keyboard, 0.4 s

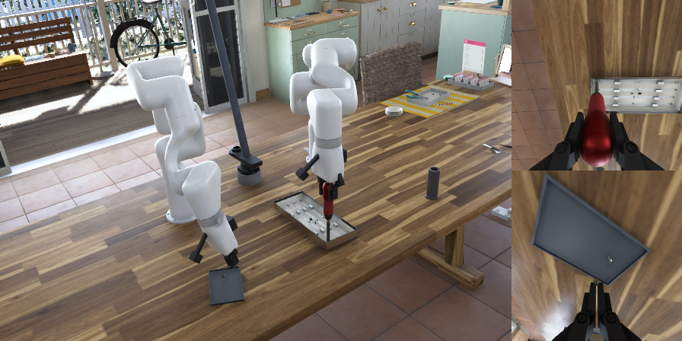R -146 855 1111, 25 97 4, -63 13 77, 2. L 156 710 1218, -1 100 0, -50 0 87, 35. Camera 920, -4 46 89, 100 8 0

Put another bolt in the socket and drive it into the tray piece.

R> d18 r11 w31 k7 q26 l6 x2 L> a3 x35
